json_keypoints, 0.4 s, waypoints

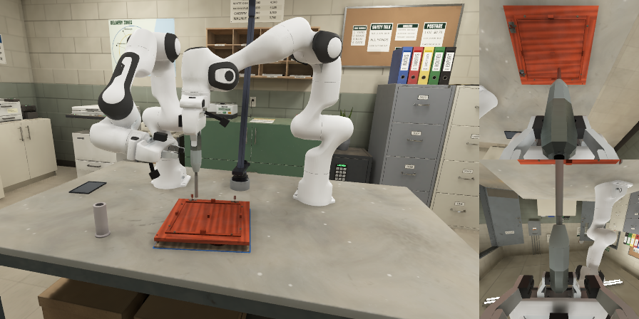R 460 -120 277, -17 97 -18, -99 -17 0, 62. L 450 -60 319, 0 -2 -100, 98 18 0, 34. Camera 1290 263 494, -95 -20 -25, -21 98 3
{"right": {"points": [480.3, -236.4, 298.0, 500.9, -113.1, 276.9, 420.0, -126.9, 276.8]}, "left": {"points": [449.9, -58.1, 439.2, 476.8, -55.1, 319.2, 423.6, -64.7, 319.2]}}

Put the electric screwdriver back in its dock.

{"right": {"points": [471.6, -176.0, 286.3, 487.2, -53.2, 265.2, 414.4, -66.3, 265.1]}, "left": {"points": [450.0, -58.0, 440.4, 460.1, -58.1, 320.4, 440.4, -61.6, 320.4]}}
